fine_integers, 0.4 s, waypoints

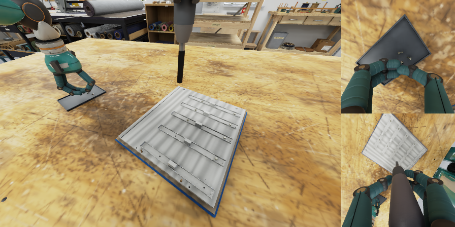R 406 62 289, -6 -1 -100, -93 -37 6, 21, tips 0 -18 143, 12 21 146, -12 18 146. L 451 441 22, 0 0 -100, 42 -91 0, 0, tips 0 6 128, 12 -4 130, -12 -4 130. Base. Head 15 45. Camera 187 21 277, 68 18 -71, 26 -97 0
40601,6231,28886,25649,-17451,-667,2067,0,-1834,14333,1151,2091,14562,-1151,1795,14563,45117,44081,2229,-30669,-6770,-23,0,0,600,12815,1151,-412,12956,-1152,-406,12963,0,0,0,2632,7862

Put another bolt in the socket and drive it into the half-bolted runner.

40586,6227,29000,25655,-17425,-692,555,0,449,13243,1152,-229,13551,-1151,392,14054,44721,41478,4065,-31933,-5693,355,0,0,441,12711,1152,-369,12904,-1151,-357,12898,-1,14,0,2607,7854
